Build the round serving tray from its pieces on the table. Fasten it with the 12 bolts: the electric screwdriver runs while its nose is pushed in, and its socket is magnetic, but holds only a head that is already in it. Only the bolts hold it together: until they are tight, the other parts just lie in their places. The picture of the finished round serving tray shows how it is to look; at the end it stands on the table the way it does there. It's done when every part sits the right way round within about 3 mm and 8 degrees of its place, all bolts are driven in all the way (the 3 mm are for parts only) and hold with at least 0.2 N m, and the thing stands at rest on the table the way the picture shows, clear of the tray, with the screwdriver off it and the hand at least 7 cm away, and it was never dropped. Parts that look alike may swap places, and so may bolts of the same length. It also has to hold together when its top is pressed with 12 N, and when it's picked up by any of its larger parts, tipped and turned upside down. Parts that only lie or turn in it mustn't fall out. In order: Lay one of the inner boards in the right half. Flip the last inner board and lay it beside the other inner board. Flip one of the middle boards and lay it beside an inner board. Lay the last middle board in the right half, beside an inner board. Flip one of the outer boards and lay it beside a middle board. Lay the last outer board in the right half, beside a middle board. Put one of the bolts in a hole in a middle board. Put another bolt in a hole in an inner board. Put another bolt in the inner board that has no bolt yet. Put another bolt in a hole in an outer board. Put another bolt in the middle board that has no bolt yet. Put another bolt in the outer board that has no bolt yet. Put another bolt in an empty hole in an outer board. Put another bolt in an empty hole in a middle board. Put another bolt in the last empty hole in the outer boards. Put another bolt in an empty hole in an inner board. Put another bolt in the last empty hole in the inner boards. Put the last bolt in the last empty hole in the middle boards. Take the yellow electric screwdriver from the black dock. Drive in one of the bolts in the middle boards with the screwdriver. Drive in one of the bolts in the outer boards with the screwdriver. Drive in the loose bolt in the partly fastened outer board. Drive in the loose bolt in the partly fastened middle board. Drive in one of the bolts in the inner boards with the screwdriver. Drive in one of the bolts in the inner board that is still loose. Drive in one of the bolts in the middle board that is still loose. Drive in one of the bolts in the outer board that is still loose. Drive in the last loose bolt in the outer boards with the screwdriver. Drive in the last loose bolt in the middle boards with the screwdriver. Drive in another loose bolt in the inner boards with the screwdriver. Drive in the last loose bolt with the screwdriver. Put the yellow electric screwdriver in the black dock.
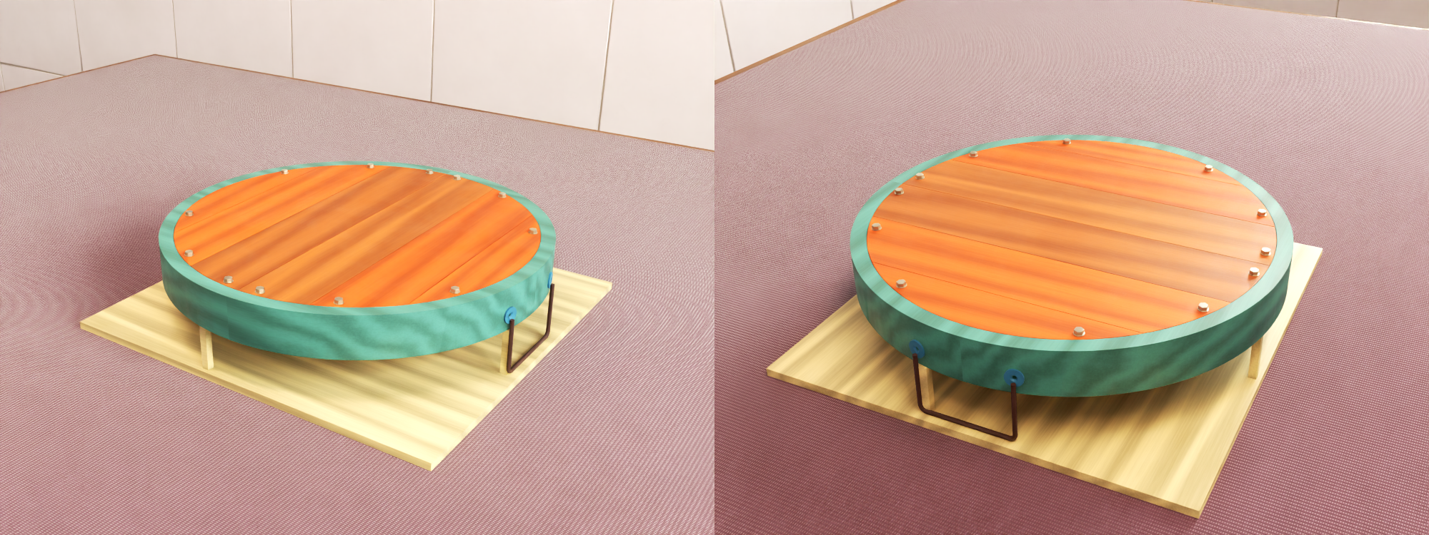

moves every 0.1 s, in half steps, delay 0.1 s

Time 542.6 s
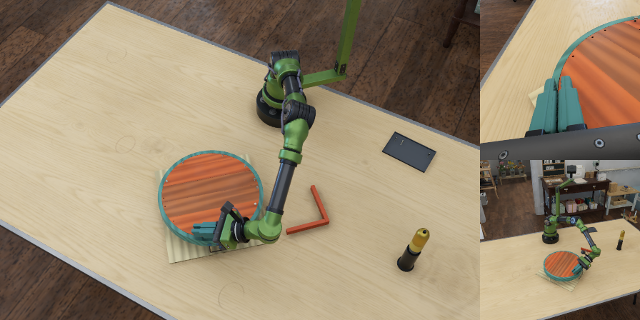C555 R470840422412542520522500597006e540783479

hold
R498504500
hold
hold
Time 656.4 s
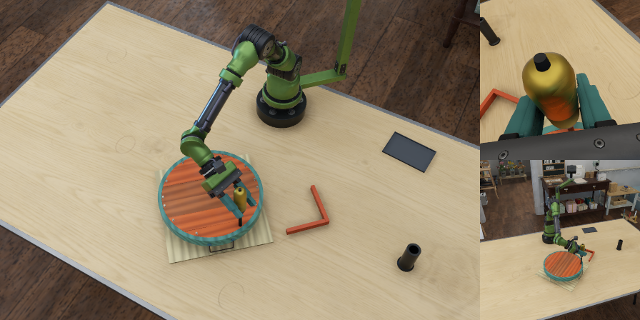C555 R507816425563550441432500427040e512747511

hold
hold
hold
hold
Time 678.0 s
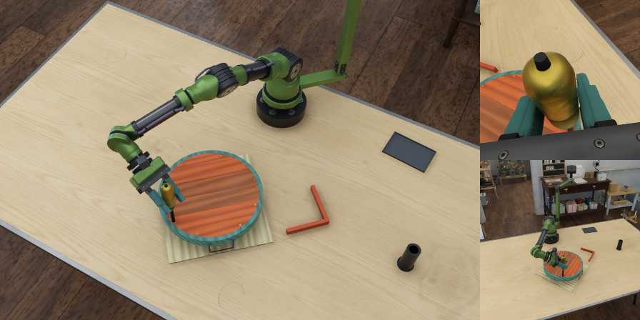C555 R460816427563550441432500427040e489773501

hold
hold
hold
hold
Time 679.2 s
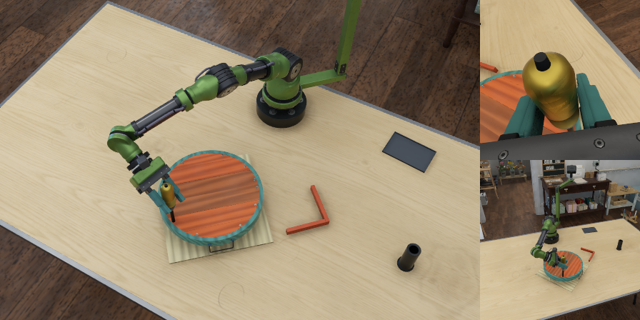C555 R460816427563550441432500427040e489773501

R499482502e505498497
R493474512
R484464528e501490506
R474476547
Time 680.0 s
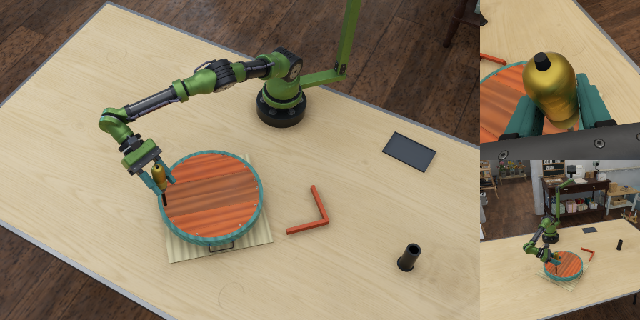C555 R453811439563550441432500427040e487771504

R497512505
R500510500
R500508500
R500508500
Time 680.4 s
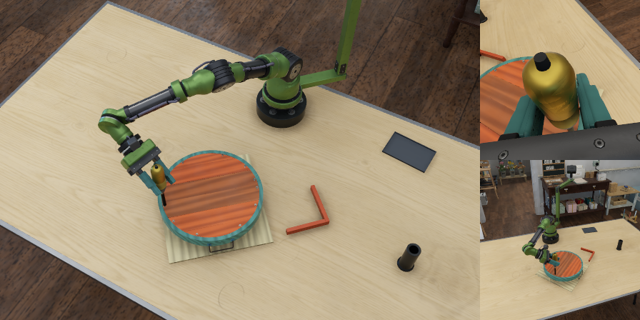C555 R453813439563550441432499427040e487772504

R500510500e504508489
R500512500
R500510500
R500510500
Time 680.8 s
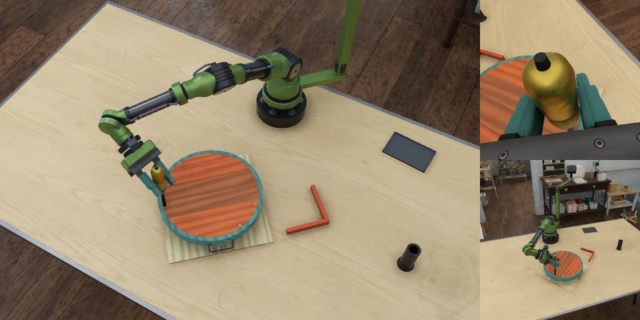C555 R453814439563550441432500427040e487773502

R500510498
R500510498
hold
R500510500
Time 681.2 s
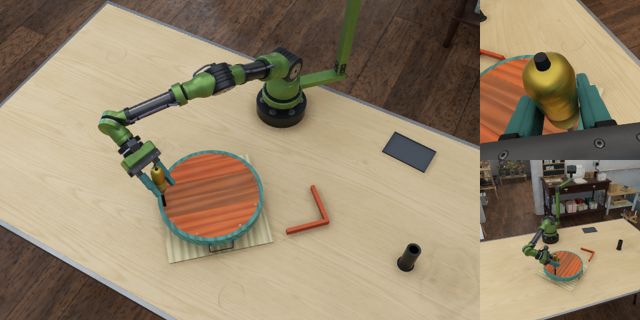C555 R453814439563550441432500427040e487773502

hold
hold
hold
hold
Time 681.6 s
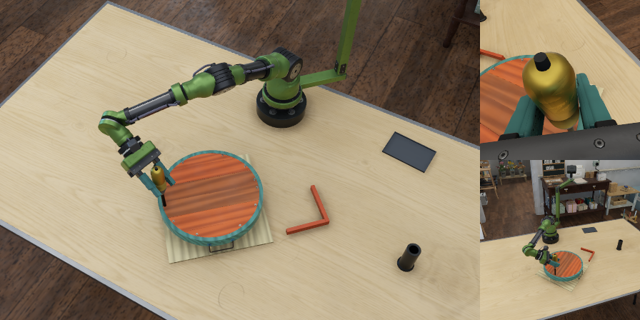C555 R453815439563550441432500427040e487774502

R500510500
hold
R502510500
hold
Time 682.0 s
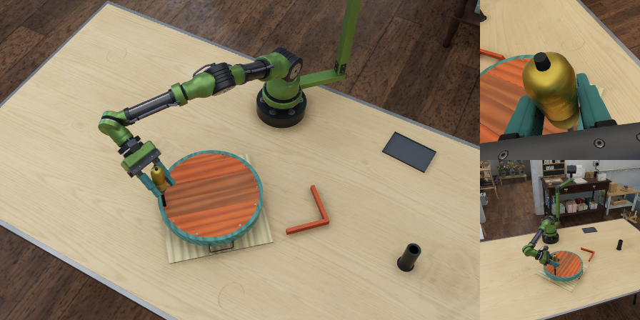C555 R453815439563550441432500427040e487774502

hold
hold
hold
R500510498
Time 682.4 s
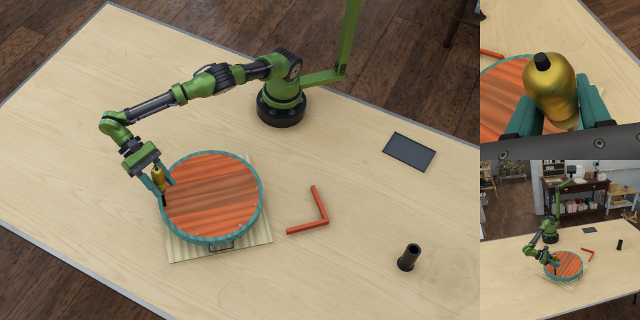C555 R453815439563550441432500427040e487773502

hold
hold
hold
hold
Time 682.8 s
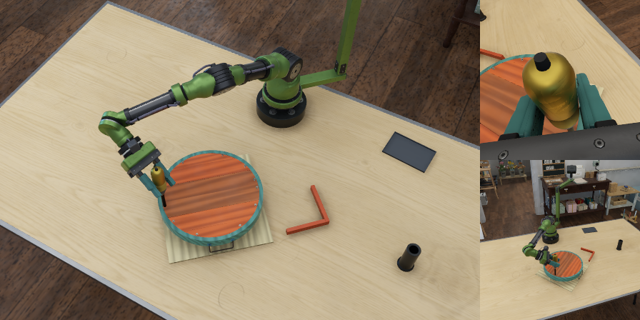C555 R453815439563550441432500427040e487774502

hold
R500510500
hold
hold
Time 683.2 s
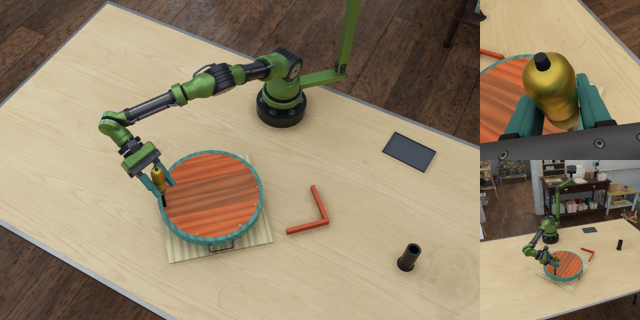C555 R453815439563550441432500427040e487774502

R500510500
hold
hold
hold
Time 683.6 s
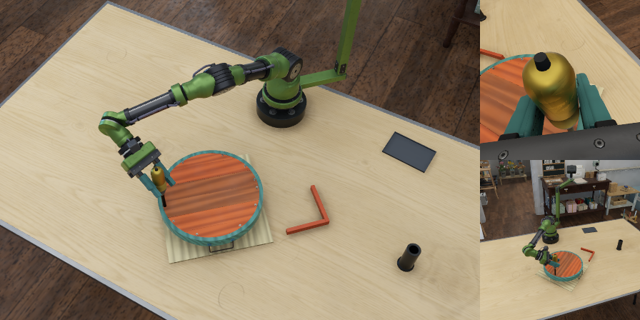C555 R453815439563550441432500427040e487774502

hold
hold
R500510500
hold
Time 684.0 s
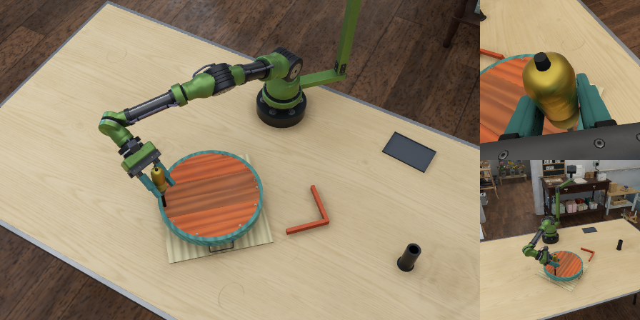C555 R453815439563550441432500427040e487774502

R500510498
hold
R500510500
hold
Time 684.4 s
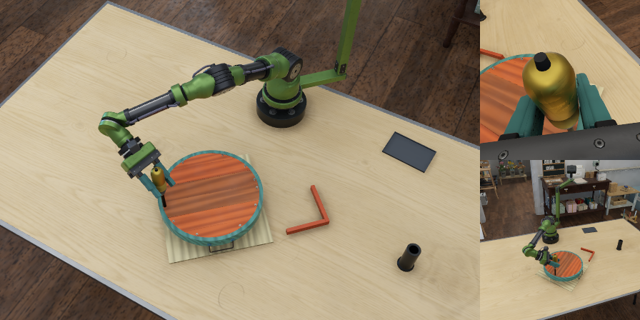C555 R452815439563550441432500427040e487774502

hold
hold
hold
hold
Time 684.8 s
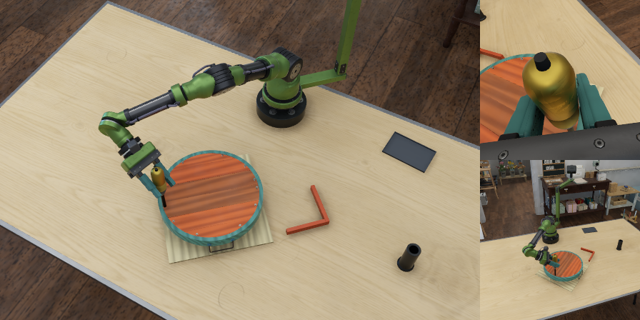C555 R452816439563550441432500427040e487774502

R501510498
R500510498
hold
hold
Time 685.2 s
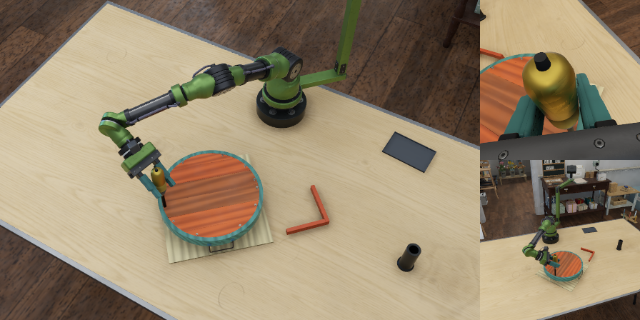C555 R452816439563550441432500427040e487774502

hold
R500508500
hold
hold
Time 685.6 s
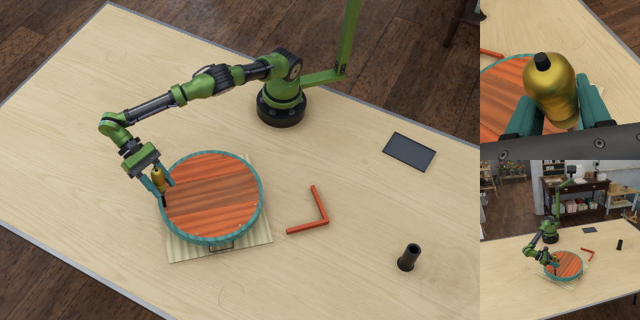C555 R452816439563550441432500427040e487774502

hold
hold
hold
hold
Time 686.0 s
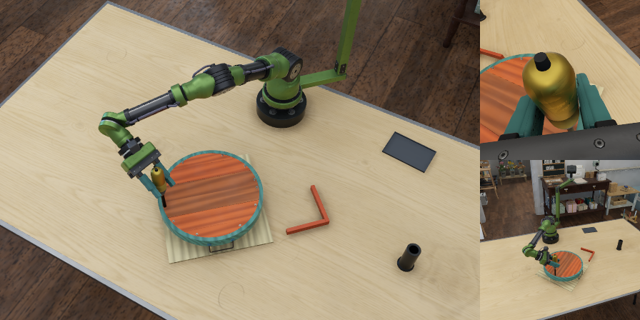C555 R452816439563550441432500427040e487774502

hold
hold
hold
hold
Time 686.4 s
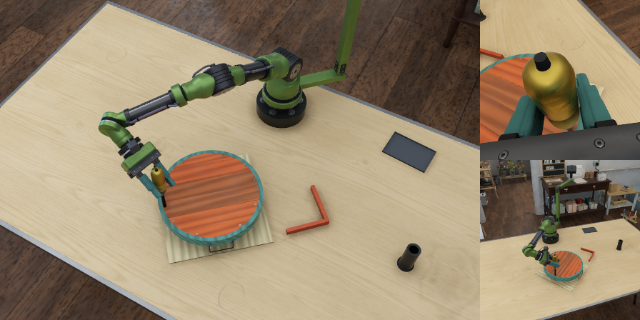C555 R452816439563550441432500427040e487774502

hold
hold
hold
hold
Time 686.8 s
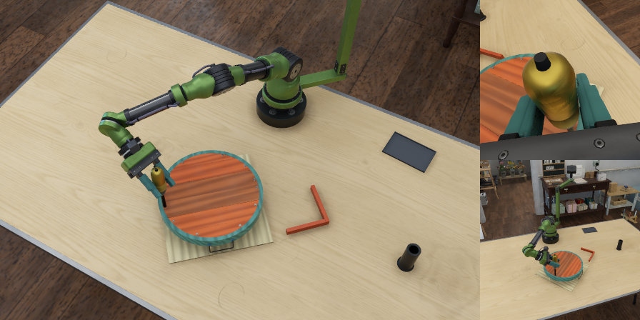C555 R452816439563550441432500427040e487774502

hold
hold
hold
hold
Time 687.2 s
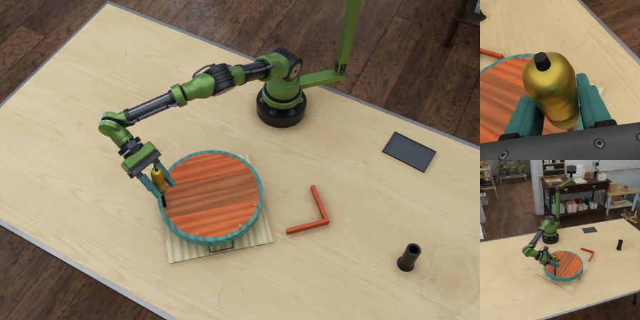C555 R452816439563550441432500427040e487774502

hold
hold
hold
hold
